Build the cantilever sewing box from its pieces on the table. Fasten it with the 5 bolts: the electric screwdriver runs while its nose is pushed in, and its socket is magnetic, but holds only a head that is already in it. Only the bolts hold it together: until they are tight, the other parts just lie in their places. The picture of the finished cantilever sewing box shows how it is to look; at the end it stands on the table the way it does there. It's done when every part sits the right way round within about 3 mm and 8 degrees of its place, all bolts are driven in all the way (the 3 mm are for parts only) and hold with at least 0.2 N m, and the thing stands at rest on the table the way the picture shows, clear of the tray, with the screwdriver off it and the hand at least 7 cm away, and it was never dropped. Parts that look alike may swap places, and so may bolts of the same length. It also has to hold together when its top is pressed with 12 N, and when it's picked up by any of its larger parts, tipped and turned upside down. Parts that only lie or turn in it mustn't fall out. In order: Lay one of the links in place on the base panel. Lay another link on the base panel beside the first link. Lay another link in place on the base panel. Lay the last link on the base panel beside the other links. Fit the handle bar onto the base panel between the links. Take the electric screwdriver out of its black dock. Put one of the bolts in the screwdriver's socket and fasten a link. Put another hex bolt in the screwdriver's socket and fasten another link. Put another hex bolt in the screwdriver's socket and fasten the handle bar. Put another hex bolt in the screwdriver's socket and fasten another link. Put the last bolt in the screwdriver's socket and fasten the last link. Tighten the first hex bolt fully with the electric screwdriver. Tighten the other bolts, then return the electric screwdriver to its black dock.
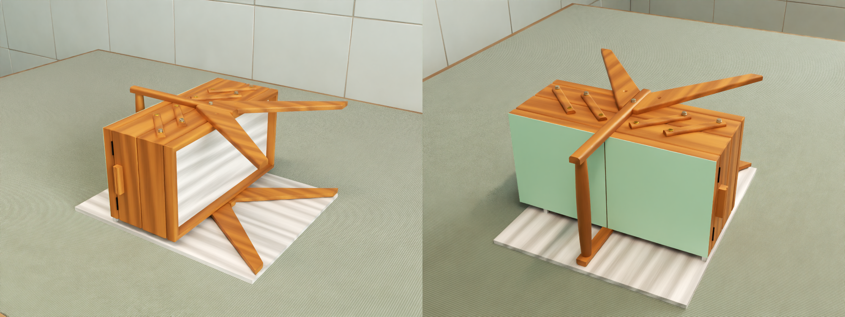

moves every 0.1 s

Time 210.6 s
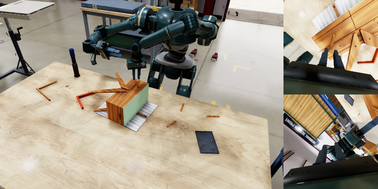C537 R471622500590501457521586546026e428629598 L493668509499600501402499478018e559579495

L500496500
hold
hold
L500500500
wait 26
L500505500
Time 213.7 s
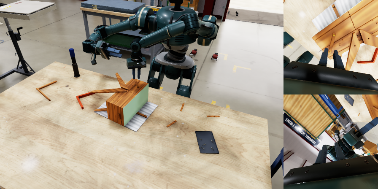C537 R471621500590501457521586546026e428629598 L493667509499600501402499478018e559578495

L500512499500500499500
L500515499
L500514500499500499500e496511497
L500511501
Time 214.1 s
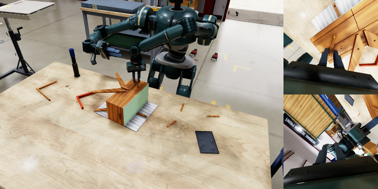C537 R471621500590501457521586546026e428628598 L493673509501600500402501478018e558582495

L500508500e500509496
hold
L500501500
L500500500500500500482
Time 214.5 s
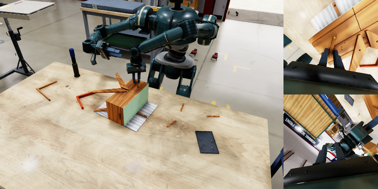C537 R471622500590501457521586546026e428628598 L493675509501600500402501478018e558585494

hold
hold
hold
hold
L500497500
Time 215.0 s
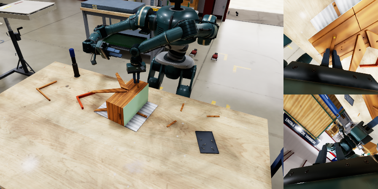C537 R471621500590501457521586546026e428628598 L493675509501600500402501478010e557585494

L499493501
L499493501
L500496501
hold
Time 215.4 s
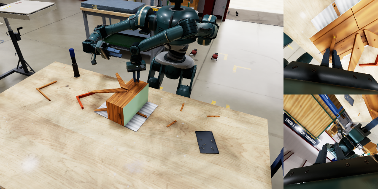C537 R471621500590501457521586546026e428628598 L493672509501600500402501478010e558584494

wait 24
L500501500
L500503500499501500500
L500504500
hold
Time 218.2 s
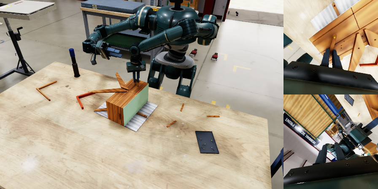C537 R471622500590501457521586546026e428628598 L493673509501600499402501479010e557584494

L500502500
L500502500
L500502500
hold
